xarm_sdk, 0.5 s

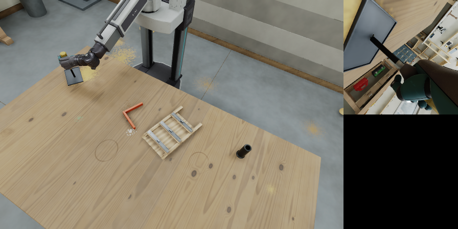R 633 -239 121, -31 -94 -13, 93 -28 -23, 0, tips 36 64 103, 19 31 74, 6 29 74, -9 26 68, -20 28 67. Base. Camera 1118 742 943, -50 -21 -84, -49 87 7
arm.set_servo_cartesian([633.3, -238.6, 121.1, -119.8, 74.6, 132.7])
arm.set_gripper_position(0)
arm.move_thumb(35.7, 63.7, 102.6)
arm.move_index(19.1, 31.2, 73.6)
arm.move_middle(5.7, 28.8, 74.2)
arm.move_ring(-8.5, 26.0, 68.3)
arm.move_little(-20.1, 27.6, 66.8)
base.move(0.0, 0.0, 0.0)

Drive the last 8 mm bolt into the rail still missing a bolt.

arm.set_servo_cartesian([653.5, -229.8, 120.9, -120.0, 74.6, 144.4])
arm.move_thumb(34.1, 65.7, 101.6)
arm.move_index(20.0, 29.7, 66.5)
arm.move_middle(5.5, 28.8, 73.2)
arm.move_ring(-7.5, 27.0, 60.3)
arm.move_little(-17.1, 28.6, 51.9)
base.move(0.0, -0.2, 0.0)
